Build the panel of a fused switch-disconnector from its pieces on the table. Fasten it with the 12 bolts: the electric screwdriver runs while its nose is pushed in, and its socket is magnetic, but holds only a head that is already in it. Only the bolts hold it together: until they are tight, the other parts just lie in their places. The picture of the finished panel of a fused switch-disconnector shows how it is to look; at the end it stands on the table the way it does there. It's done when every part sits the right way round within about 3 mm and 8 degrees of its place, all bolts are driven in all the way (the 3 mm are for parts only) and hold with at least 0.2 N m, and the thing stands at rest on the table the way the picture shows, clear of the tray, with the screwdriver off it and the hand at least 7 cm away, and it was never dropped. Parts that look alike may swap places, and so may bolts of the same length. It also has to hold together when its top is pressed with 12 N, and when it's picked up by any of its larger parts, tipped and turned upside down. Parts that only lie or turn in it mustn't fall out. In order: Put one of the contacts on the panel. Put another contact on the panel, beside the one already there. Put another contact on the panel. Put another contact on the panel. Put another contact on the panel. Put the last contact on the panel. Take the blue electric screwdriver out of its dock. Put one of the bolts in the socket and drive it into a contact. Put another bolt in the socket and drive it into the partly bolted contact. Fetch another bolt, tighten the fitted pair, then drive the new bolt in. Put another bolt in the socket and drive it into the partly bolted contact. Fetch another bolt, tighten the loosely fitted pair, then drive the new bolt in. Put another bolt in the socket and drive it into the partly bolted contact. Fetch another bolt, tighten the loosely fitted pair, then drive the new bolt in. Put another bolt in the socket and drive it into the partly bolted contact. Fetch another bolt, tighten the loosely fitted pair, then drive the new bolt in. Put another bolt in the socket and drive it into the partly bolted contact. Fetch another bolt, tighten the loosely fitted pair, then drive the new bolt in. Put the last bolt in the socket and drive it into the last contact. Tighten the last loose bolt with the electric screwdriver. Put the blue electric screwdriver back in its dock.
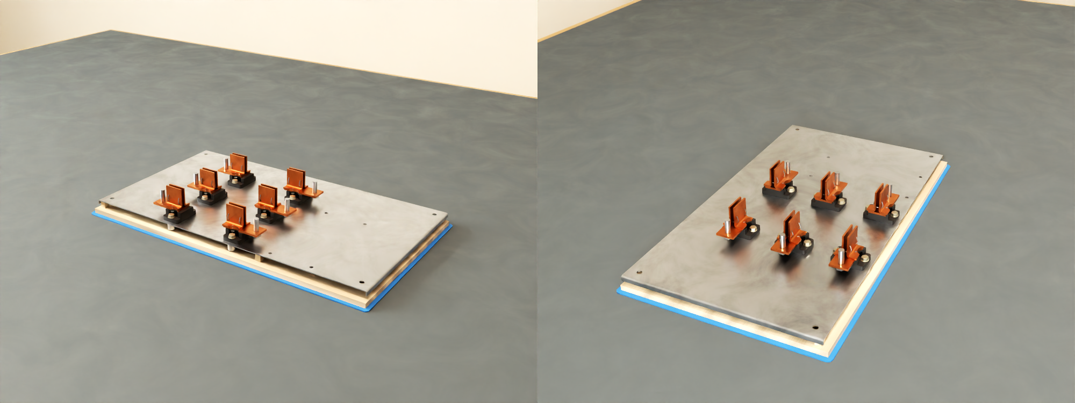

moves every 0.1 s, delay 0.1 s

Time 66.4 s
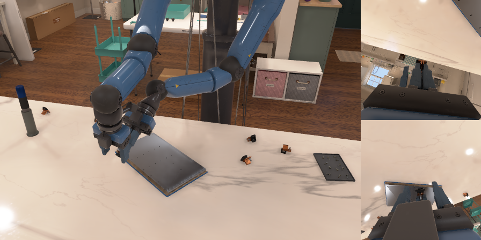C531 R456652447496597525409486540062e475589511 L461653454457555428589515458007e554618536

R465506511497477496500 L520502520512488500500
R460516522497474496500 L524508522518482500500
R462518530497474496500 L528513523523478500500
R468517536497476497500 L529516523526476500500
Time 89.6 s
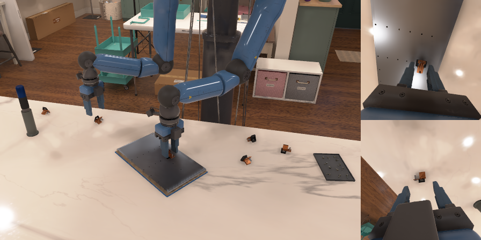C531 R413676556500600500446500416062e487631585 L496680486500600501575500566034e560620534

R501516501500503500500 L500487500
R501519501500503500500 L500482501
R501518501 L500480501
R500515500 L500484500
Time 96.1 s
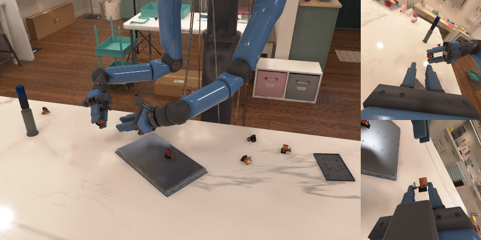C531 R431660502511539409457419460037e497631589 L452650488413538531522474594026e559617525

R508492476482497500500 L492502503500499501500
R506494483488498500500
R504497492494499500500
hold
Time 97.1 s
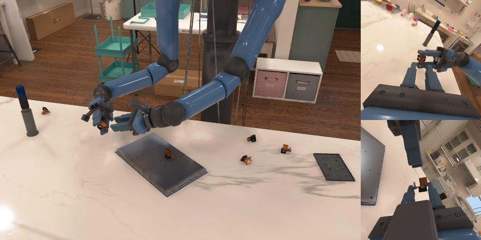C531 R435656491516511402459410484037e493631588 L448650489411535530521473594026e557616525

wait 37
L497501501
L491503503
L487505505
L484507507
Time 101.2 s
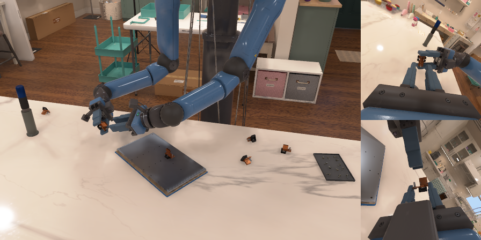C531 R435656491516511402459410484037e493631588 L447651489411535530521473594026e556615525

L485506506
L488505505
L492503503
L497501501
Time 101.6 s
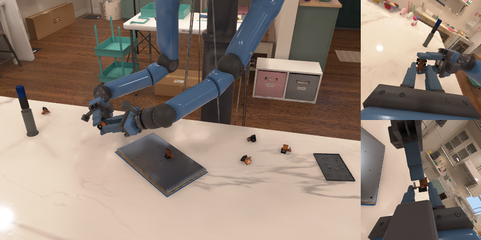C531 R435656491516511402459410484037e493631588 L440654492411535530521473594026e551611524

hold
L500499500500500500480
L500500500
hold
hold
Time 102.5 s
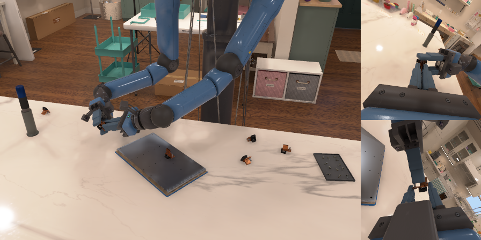C531 R435656491516511402459410484037e493631588 L439654492411535530521473594007e550611523

hold
hold
L500500500
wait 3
R500499500500500500522
hold
hold
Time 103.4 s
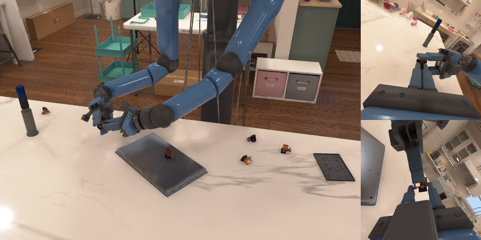C531 R435656491516511402459410484037e493631588 L439654492411535530521473594007e550611523

hold
hold
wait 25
R500500503 L502499500
R499499510 L509496498500501499500
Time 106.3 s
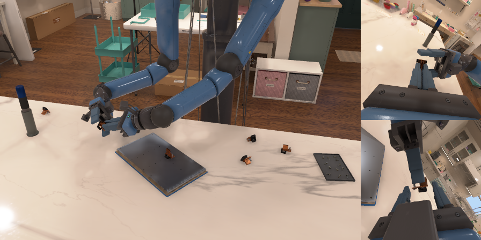C531 R435656491516511402459410484059e493631588 L439654492411535530521473594007e550611523

R496498518500501499504 L517495495498502498500
R491499527502502498500 L524499493493506493500
R483501533505505496500 L529505493488510487500
R471505535510511491500 L533510492484514482500
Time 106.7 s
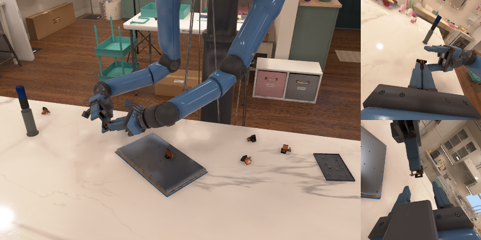C531 R433656498514512402457411483061e495631588 L446653490415541532524477594007e554613524

R462508535515517487500 L535515492481517478500
R458510535518519486500 L536515490479518477500
R458510534518519485500 L536514489479518477500
R458510534518520485500 L537513489479518477500
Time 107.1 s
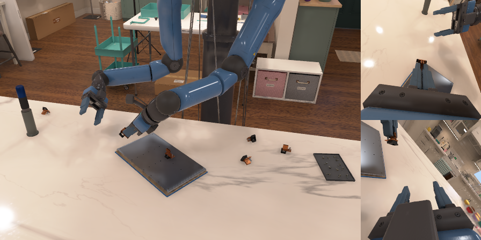C531 R418659514497530405439424478063e497631587 L461659487440573533541493591007e554612522

R458511535518520486500 L538513489480518476500
R457512535518520486500 L537513488480518476500
R457511535518520485500 L535512486480517478500
R458511535519520485500 L529511488483515482500
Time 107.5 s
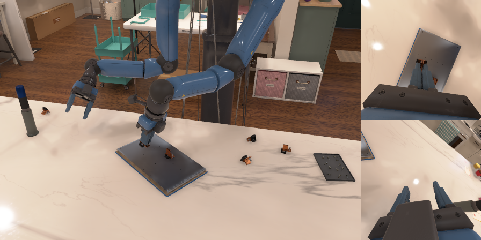C531 R402663527482553417420443481063e491631586 L475664482472594521560500580007e551611523

R460511537519520485500 L521512491488511486500
R461511538519520485500 L512513495493506491500
R461510539518520485500 L505512499497503496500
R461509539518519486500 L501507500
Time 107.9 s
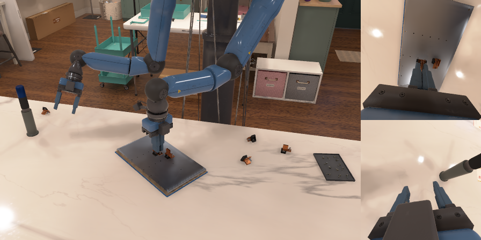C531 R382669545476580445405470497063e475630584 L487670477499600502575500566007e550612525

R461509539519519486500
R463508538519520485500
R465507537518519485500
R469506533516517487500
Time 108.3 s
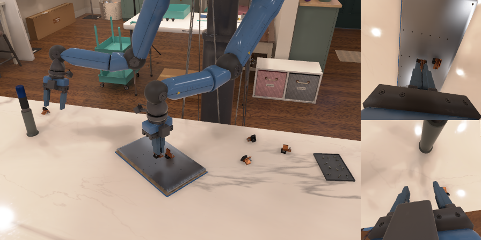C531 R366673562485596475403490520063e454624583 L487672477500600501576500565007e550612526

R474504527514514490500
R481502520510510493500
R488501513507506495500
R495500506504503498500
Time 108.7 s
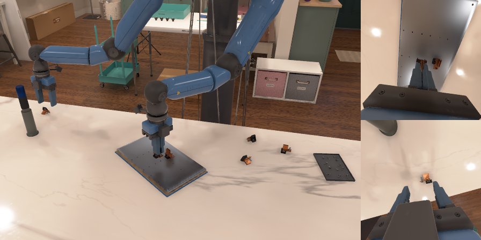C531 R354676574498600497408500539063e435613582 L487672477500600501576500565007e550612526

hold
hold
R500500500
L500500500
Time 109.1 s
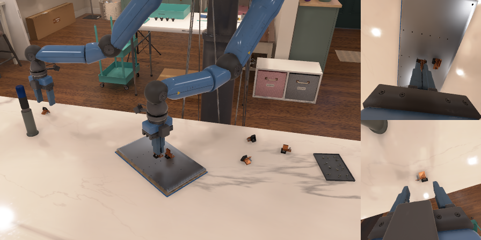C531 R353676576500600500409500542063e432611582 L487672477500600501576500565007e550612526

hold
hold
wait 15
L500500500
L500504501
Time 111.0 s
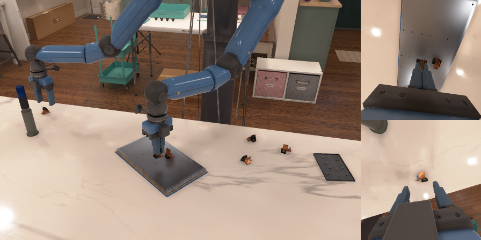C531 R353676576500600500409500542063e432611582 L487672477500600501576500565007e550612525

L500508501
L501511500
L501512500
L500511500
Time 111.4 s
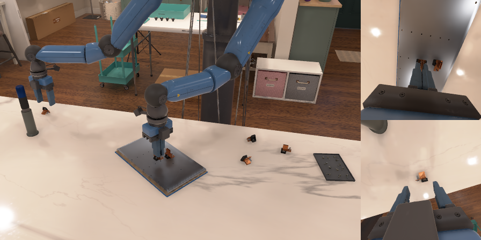C531 R353676576500600500409500542063e432611582 L487675477500600501576500565007e550612525

L500509501
L500506501
L500505501
L500504500
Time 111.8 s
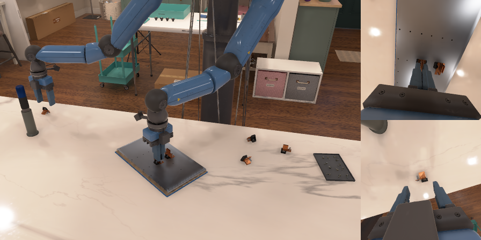C531 R353676576500600500409500542063e432611582 L487679477500600501576500565007e550611525

hold
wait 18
L500504500500500500528
hold
hold
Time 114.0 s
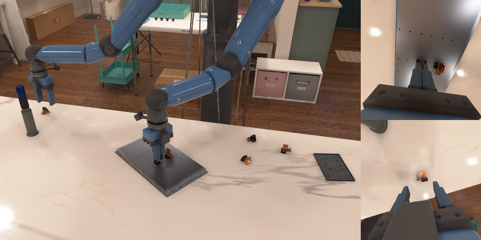C531 R353676576500600500409500542063e432611582 L487679477500600501576500565007e550611525

hold
hold
hold
hold
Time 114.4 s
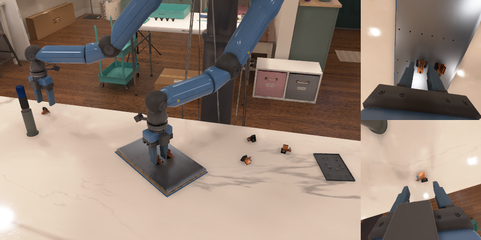C531 R353676576500600500409500542063e432611582 L487681477500600501576500565035e549611525

hold
hold
hold
hold
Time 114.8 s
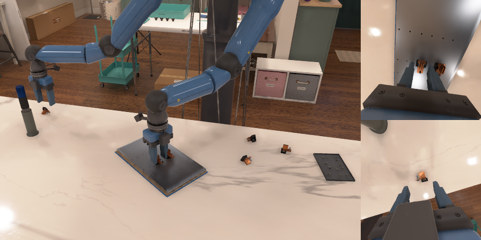C531 R353676576500600500409500542063e432611582 L487680477500600501576500565035e550611525

hold
hold
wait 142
R500503500500499500500 L501496500
R498511501500496500500 L501491500
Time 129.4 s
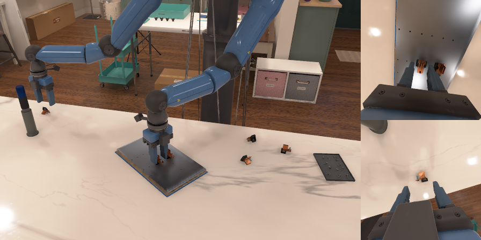C531 R353676576500600500409500542063e432611582 L487680477500600501576500565035e550611525

R498516502500494500500 L501486500
R498519502500495500500 L500481500
R499518501500497500500 L500481499
R499514500 L500484499
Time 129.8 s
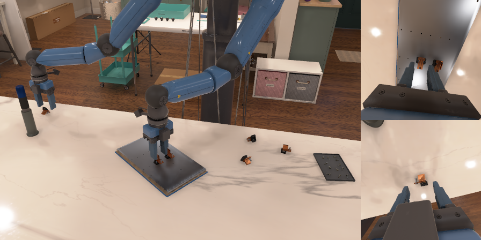C531 R352683576500600500407500536063e430609582 L487675477499600501576500565035e550612526

R500509500 L500490500
hold
hold
R500500500500500500460
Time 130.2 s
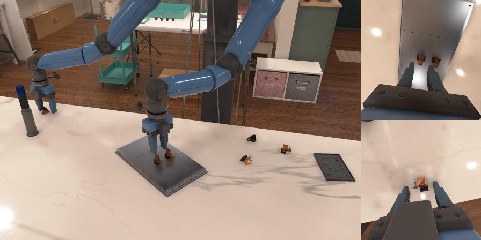C531 R352687576500600500406500535063e429608582 L487670477500600501576500565035e550612526

R500500500500500500460
R500500500500500500460
R500500500500500500460
R500499500500500500460
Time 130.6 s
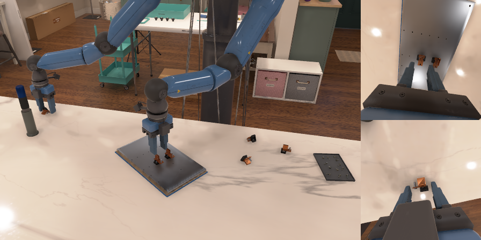C531 R352687576500600500406500535046e429608582 L487670477500600501576500565035e550612526

R500499500500500500490
R500499501500500500490
R500499501500500500490
hold
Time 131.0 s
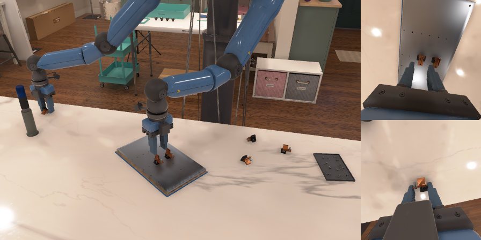C531 R352687577500600500406500535035e429607582 L487670477500600501576500565035e550612526

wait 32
L500499500500500500492
R501493500 L497497500499503502500
R501484500 L493495499497508506500
R504476497499499500500 L488492499496514511500
R507472493497497500500 L484489499495518514500
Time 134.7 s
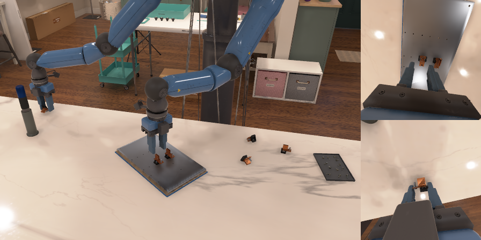C531 R352685577500600500406500535035e430609582 L486669477497600500578502563035e551613526

R516476483494493499500 L481487499494521517500
R525484473490489499500 L478485499493524519500
R532491465488486498500 L477484499493526519500
R535494461487484498500 L476483500493526520500
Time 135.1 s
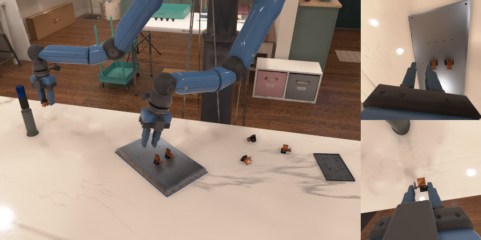C531 R357674571501600494404502527035e438615581 L478664477474596495589526537027e556617529

R536496460486483498500 L476484500493526520500
R536496460485483498500 L477484501493526520500
R536494460485484498500 L478483502493525520500
R537494459485484498500 L479481501493525520500
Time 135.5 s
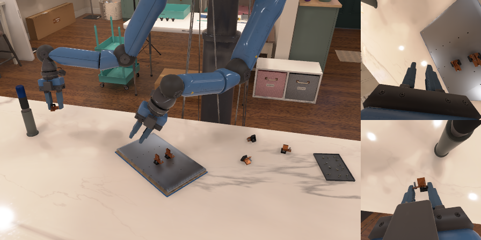C531 R374671552507596473400508499035e448621580 L467656477443582503582557492027e559617528

R537494460486484498500 L479481502493525520500
R537494461486483498500 L480483502493525519500
R538495462485483498500 L481489503494520515500
R538495463485484498500 L482497504496513510500
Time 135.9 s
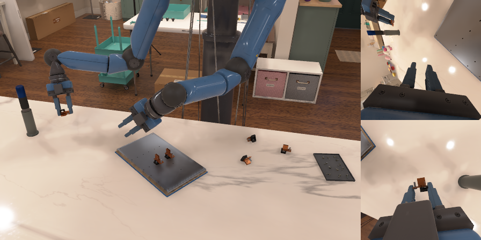C531 R390668535518588457404507473035e457625578 L457648478426564521552575459027e557614522

R537493463485484498500 L485502505498507506500
R537493462486484498500 L489505505
R537493463486484499500 L494504503
R538494464485484499500
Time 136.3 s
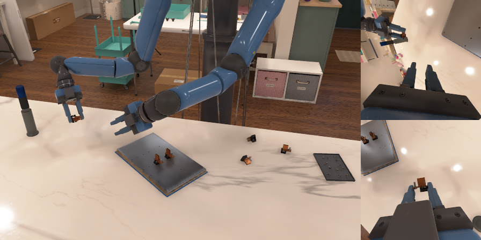C531 R404666521531578446412502453035e463627577 L451648479423557528539578450027e552609519

R538494464485484498500
R538493464486484498500
R537493464486484498500
R536493463486484498500
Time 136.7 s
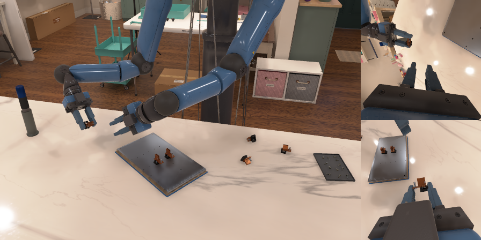C531 R423663503548564440428490431035e466627574 L450649479423557528539578450027e552609519

R533494466487485499500
R529496471489488499500
R522497479492491499500
R515498486494494499500
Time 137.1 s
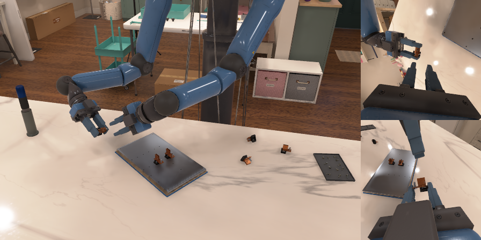C531 R437661488562552441444477420035e466626569 L450649479423557528539578450027e552609519

R507498492496497499500
R502499498499499500500
hold
hold
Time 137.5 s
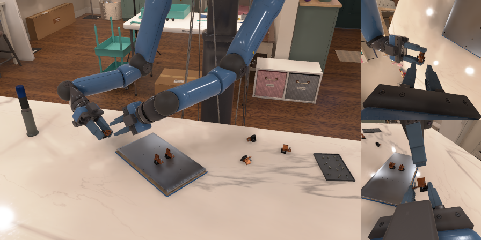C531 R441660484566548443449473418035e465626567 L450649479423557528539578450027e552609519

hold
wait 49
L498500501
L494504503500501500500
L489508504499501500500
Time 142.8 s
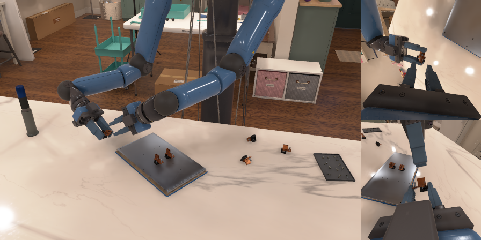C531 R441660484566548443449473418035e466626567 L449650480423557528539578450027e552609519

L486510505
L486510506
L489508505
L492506503
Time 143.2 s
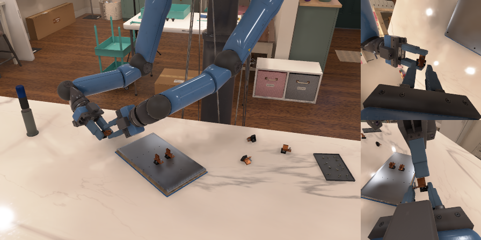C531 R441660484566548443449473418035e466626567 L443654482423557528539577449027e548606518

L496503501
hold
L501501501500500500479
hold
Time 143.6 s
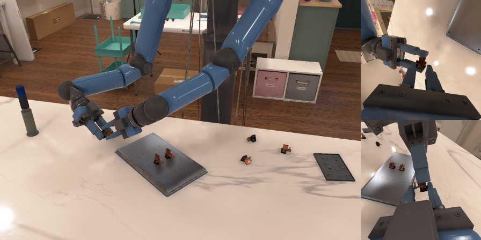C531 R441660484566548443449473418035e466626567 L442655483423557528539577449027e546604517

L500500500
hold
L500499500
hold
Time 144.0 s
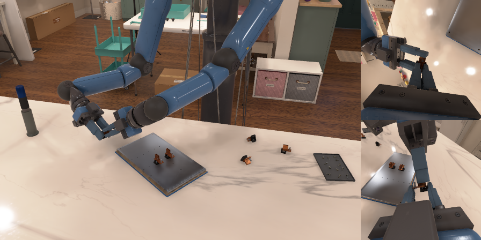C531 R441660484566548443449473418035e466626567 L442655483423557528538577449008e546604517

hold
L501500500500500500497
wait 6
R499499500500500500523
hold
hold
hold
hold
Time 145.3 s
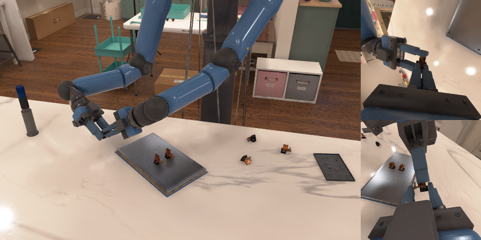C531 R441660484566548443449473418045e466626567 L442656483423557528539577450008e546604517

hold
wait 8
L500499500
R497497504 L505496499
R493494508 L512493498500499499500
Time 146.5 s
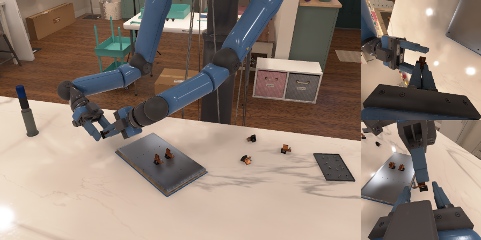C531 R441660484566548443449473418058e465626567 L442655483423557528539577449008e546604517

R489491511 L518495500502493495500
R486489513 L521500503504486490500
R487491512 L523505508506480485500
R491494509 L524509512507476481500
